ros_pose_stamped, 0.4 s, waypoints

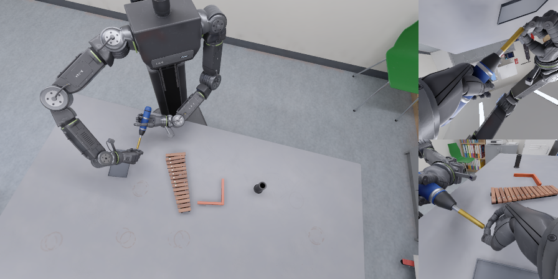R 362 -303 71, -58 26 -77, 56 82 -14, 0, tips 15 35 90, 16 45 91, 6 37 55, -8 35 49, -18 34 45. L 277 -249 179, 11 -69 71, 52 65 55, 0, tips 19 -48 102, 17 -58 103, 3 -37 105, -10 -42 100, -24 -45 91. Base. Camera 848 -154 1137, -35 19 -92, 37 93 5
right_pose: {position: {x: 0.3622, y: -0.3027, z: 0.0708}, orientation: {x: -0.299, y: -0.893, z: -0.033, w: 0.334}}
right_gripper: {position: 0.0000}
right_thumb: {thumb_x: 0.0151, thumb_y: 0.0345, thumb_z: 0.0901}
right_index: {index_x: 0.0163, index_y: 0.0451, index_z: 0.0909}
right_middle: {middle_x: 0.0057, middle_y: 0.0368, middle_z: 0.0551}
right_ring: {ring_x: -0.0084, ring_y: 0.0349, ring_z: 0.0491}
right_little: {little_x: -0.0179, little_y: 0.0340, little_z: 0.0447}
left_pose: {position: {x: 0.2772, y: -0.2494, z: 0.1791}, orientation: {x: 0.346, y: 0.153, z: -0.231, w: 0.896}}
left_gripper: {position: 0.0000}
left_thumb: {thumb_x: 0.0191, thumb_y: -0.0481, thumb_z: 0.1018}
left_index: {index_x: 0.0169, index_y: -0.0577, index_z: 0.1030}
left_middle: {middle_x: 0.0028, middle_y: -0.0369, middle_z: 0.1048}
left_ring: {ring_x: -0.0100, ring_y: -0.0424, ring_z: 0.1004}
left_little: {little_x: -0.0244, little_y: -0.0447, little_z: 0.0906}
base: {forward: 0.0000, left: 0.0000, turn_left: 0.000}

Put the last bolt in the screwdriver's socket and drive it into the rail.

right_pose: {position: {x: 0.3621, y: -0.3026, z: 0.0710}, orientation: {x: -0.299, y: -0.893, z: -0.034, w: 0.334}}
right_thumb: {thumb_x: 0.0159, thumb_y: 0.0375, thumb_z: 0.0890}
right_index: {index_x: 0.0168, index_y: 0.0421, index_z: 0.0889}
right_middle: {middle_x: 0.0057, middle_y: 0.0368, middle_z: 0.0558}
right_ring: {ring_x: -0.0084, ring_y: 0.0350, ring_z: 0.0488}
right_little: {little_x: -0.0171, little_y: 0.0342, little_z: 0.0453}
left_pose: {position: {x: 0.2813, y: -0.2486, z: 0.1796}, orientation: {x: 0.316, y: 0.175, z: -0.224, w: 0.905}}
left_thumb: {thumb_x: 0.0187, thumb_y: -0.0651, thumb_z: 0.0928}
left_index: {index_x: 0.0173, index_y: -0.0499, index_z: 0.1010}
left_middle: {middle_x: 0.0037, middle_y: -0.0334, middle_z: 0.1033}
left_ring: {ring_x: -0.0100, ring_y: -0.0416, ring_z: 0.1003}
left_little: {little_x: -0.0239, little_y: -0.0442, little_z: 0.0905}
base: {forward: 0.0000, left: -0.0002, turn_left: 0.000}
